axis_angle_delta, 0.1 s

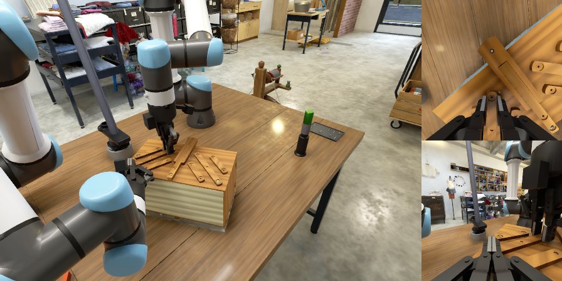R 331 -105 189, -85 53 -2, 53 85 0, 0. L 340 22 196, 0 0 -100, 98 -19 0, 15. Camera 855 -306 619, -58 58 -57, 72 70 -3

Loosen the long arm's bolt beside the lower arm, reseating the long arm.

right position: 0.1 0.0 -0.2; rotation: -0.02 -0.25 0.97 1.3
left position: -0.1 0.0 0.0; rotation: 0.00 -0.02 1.00 0.6; gripper: 0.0
